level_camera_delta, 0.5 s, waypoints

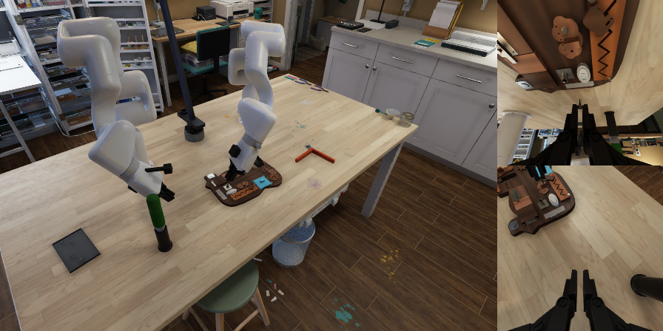R -270 718 712, 60 79 10, 11 4 -99, 8. L -49 722 829, -48 85 -22, 42 0 -91, 6. Camera 826, 2 63 78, 100 -2 0

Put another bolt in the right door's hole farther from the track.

R397520450536592519501 L530543526508499485494
